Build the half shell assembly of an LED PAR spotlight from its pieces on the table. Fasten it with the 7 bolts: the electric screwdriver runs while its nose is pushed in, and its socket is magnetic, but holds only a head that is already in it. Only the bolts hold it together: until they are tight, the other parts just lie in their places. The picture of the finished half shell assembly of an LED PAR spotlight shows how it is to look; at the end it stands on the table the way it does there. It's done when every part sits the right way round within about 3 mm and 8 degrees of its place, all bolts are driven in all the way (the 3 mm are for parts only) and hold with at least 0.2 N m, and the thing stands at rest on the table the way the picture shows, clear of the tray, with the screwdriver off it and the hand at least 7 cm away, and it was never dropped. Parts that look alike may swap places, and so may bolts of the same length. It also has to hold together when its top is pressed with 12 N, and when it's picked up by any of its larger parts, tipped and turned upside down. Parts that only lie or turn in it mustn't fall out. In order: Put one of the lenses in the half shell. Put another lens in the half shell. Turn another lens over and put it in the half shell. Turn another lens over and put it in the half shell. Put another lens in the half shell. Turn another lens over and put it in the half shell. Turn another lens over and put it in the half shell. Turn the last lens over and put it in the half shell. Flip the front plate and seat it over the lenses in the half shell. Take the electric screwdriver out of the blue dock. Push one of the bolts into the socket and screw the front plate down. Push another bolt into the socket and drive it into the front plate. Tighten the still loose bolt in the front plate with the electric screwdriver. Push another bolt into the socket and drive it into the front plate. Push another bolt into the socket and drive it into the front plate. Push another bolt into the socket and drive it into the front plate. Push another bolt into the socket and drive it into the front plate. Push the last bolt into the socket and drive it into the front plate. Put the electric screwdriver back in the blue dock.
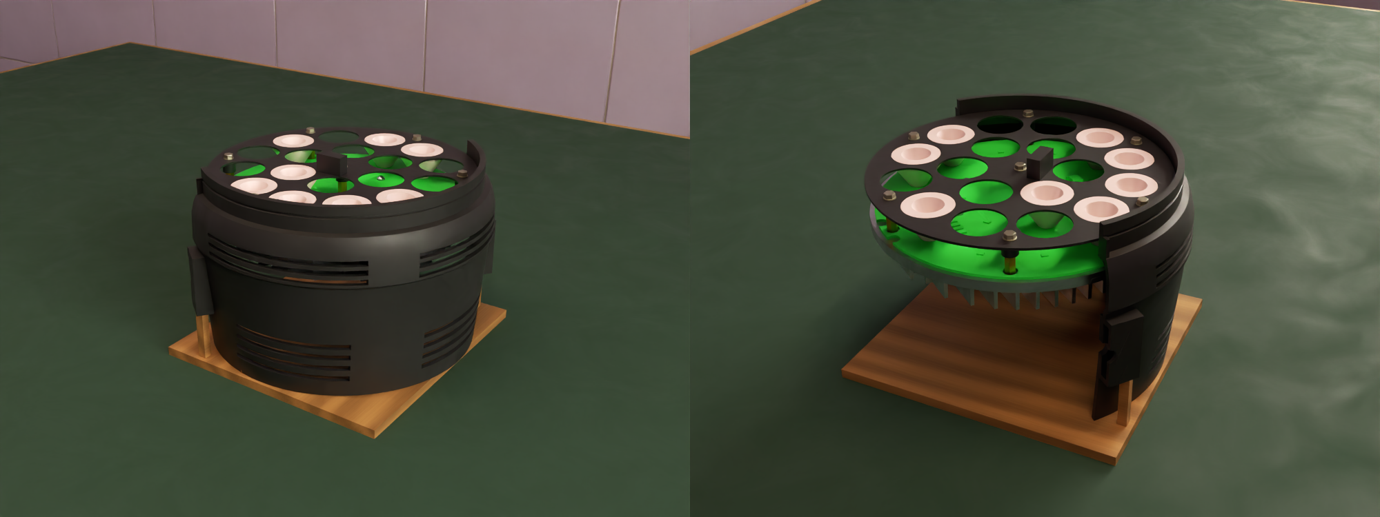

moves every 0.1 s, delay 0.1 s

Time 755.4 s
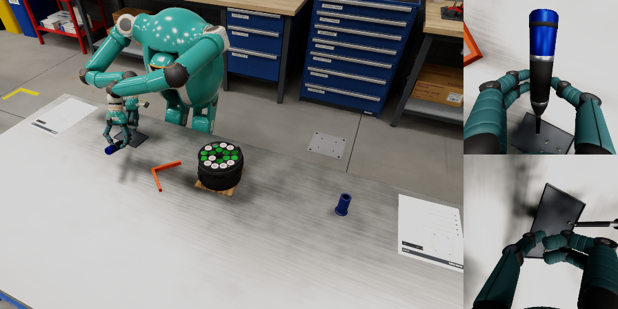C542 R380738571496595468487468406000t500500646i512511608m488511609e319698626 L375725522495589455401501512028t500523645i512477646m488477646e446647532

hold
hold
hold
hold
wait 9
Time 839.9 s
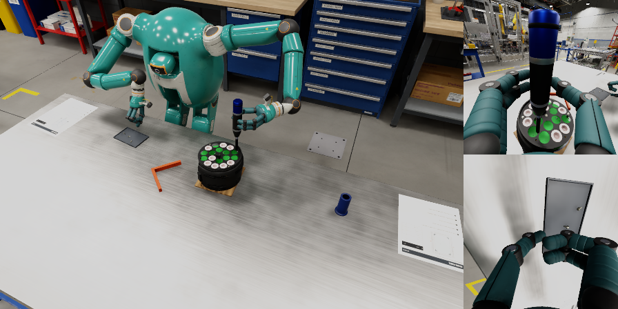C542 R382738577486595471458467415000t500500646i512511608m488511609e323700622 L507676497410500456456500590028t500523645i512478646m488478646e556623574

hold
hold
hold
hold
hold
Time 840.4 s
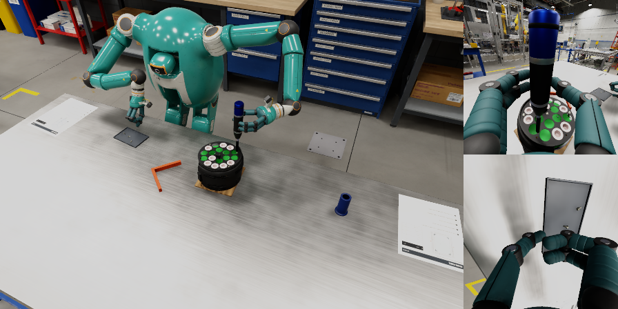C542 R382738577486594471458467415000t500500646i512511608m488511609e323700622 L507677497410500456456500590028t500523645i512478646m488478646e556624574

hold
hold
hold
hold
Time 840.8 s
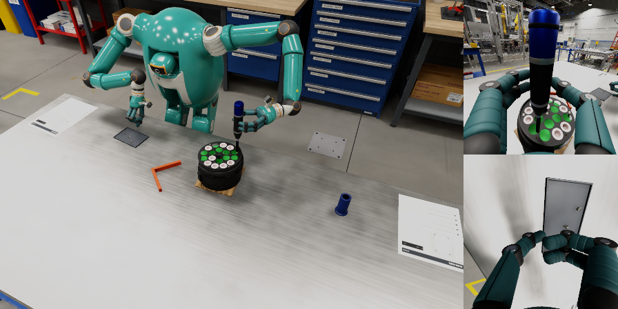C542 R382738577486594471458467415000t500500646i512511608m488511609e323700622 L507677497410500457457500590028t500523645i512478646m488478646e556624574

hold
hold
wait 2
L501500500
L503504500
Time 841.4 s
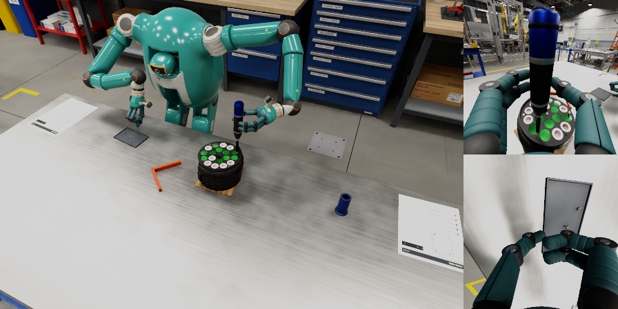C542 R382738577486595471458467415000t500500646i512511608m488511609e323700622 L507677497410500457457500590028t500523645i512478646m488478646e556624574

L505507501
hold
L501501500
hold
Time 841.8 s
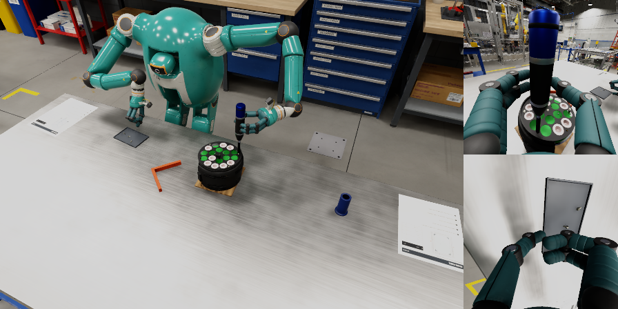C542 R382738577486595471458467415000t500500646i512511608m488511609e324700622 L508679497410500457457500590028t500523645i512478646m488478646e555624572

L500499500
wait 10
L500500500m500520492
L500501500
hold
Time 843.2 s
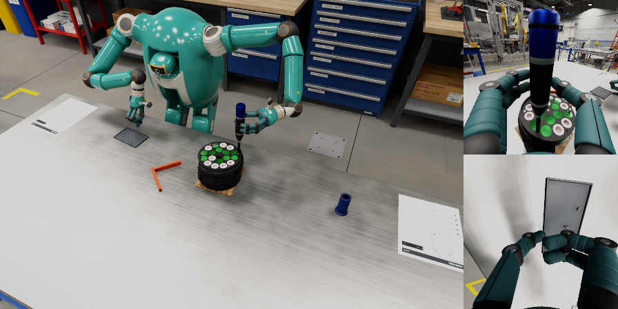C542 R382738577486595471458467415000t500500646i512511608m488511609e323700622 L508680497410500457457500590028t500523645i512478646m488478646e555624572

L499501501m500520493
L499501501
L500502500
L500499500
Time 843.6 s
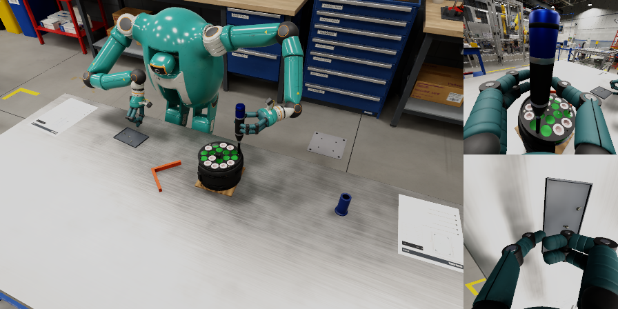C542 R382738577486594471458467415000t500500646i512511608m488511609e323700622 L508680497410500457457500590028t500523645i512478646m488478646e555624572

hold
hold
hold
hold
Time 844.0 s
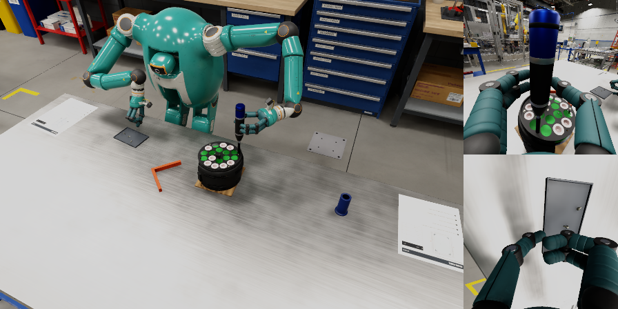C542 R382738577486595471458467415000t500500646i512511608m488511609e323700622 L508680497410500457457500590028t500523645i512478646m488478646e555624572

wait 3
L500500500
L500501500
L500503500
L500504500
hold
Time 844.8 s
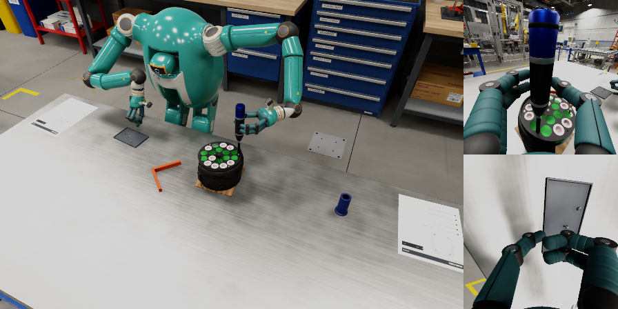C542 R382738577486594471458467415000t500500646i512511608m488511609e323700622 L508680497410499457457500590028t500523645i512478646m488478646e555625571

L501504500t500476491
hold
hold
L500504501t500476490
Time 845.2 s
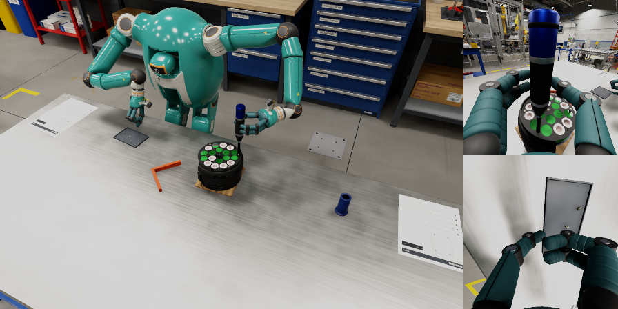C542 R382738577486595471458467415000t500500646i512511608m488511609e324700622 L508681497410499457457500590028t500523645i512478646m488478646e555625571

hold
hold
hold
hold
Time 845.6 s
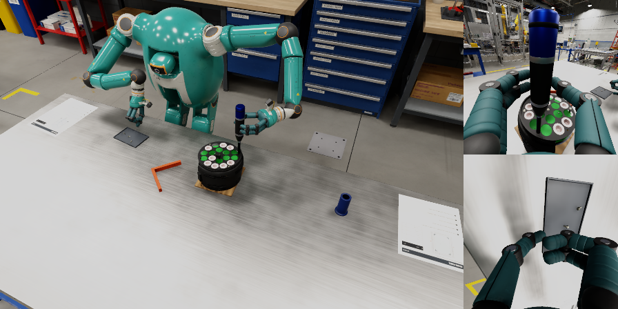C542 R382738577486595471458467415000t500500646i512511608m488511609e324700622 L508681497410499457456500590028t500523645i512478646m488478646e554625571

L500504500
hold
hold
hold
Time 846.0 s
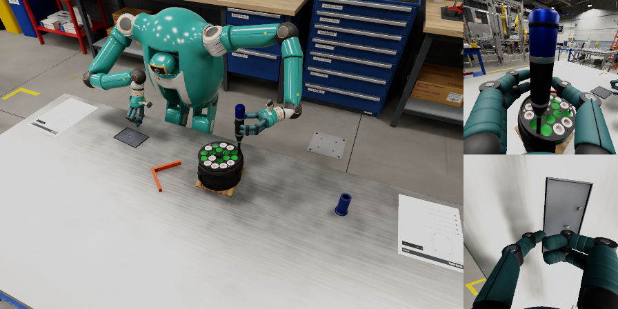C542 R382738577486595471458467415000t500500646i512511608m488511609e323700622 L508681497410499456456500590028t500523645i512478646m488478646e554625571

hold
hold
hold
L500504500
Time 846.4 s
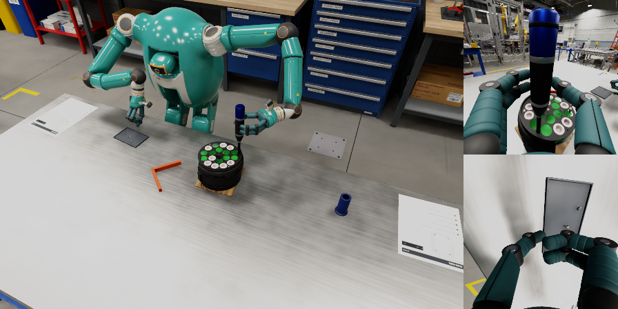C542 R382738577486594471458467415000t500500646i512511608m488511609e323700622 L508681497410499457457500590028t500523645i512478646m488478646e554625571

hold
hold
hold
hold
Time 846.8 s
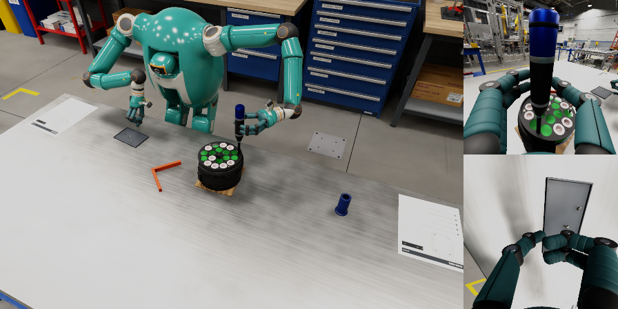C542 R382738577486594471458467415000t500500646i512511608m488511609e323700622 L508681497410499456456500590028t500523645i512478646m488478646e554625570

L501504500
hold
hold
hold
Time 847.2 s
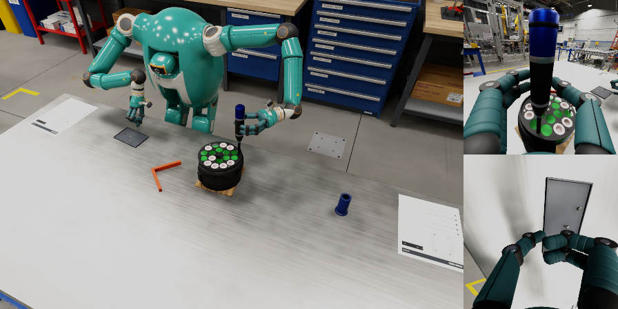C542 R382738577486594471458467415000t500500646i512511608m488511609e323700622 L508681497410499457457500590028t500523645i512478646m488478646e554625570

hold
hold
hold
hold
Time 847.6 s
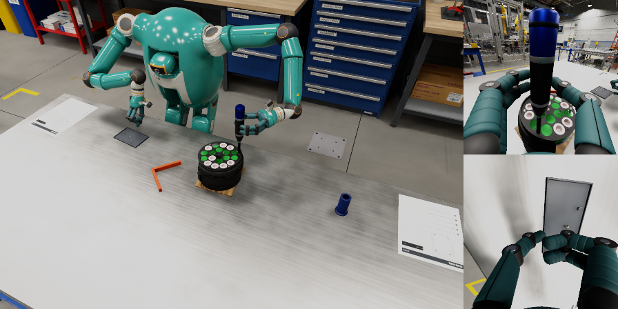C542 R382738577486594471458467415000t500500646i512511608m488511609e323700622 L508681497410499456456500590028t500523645i512478646m488478646e554625570

hold
hold
hold
hold
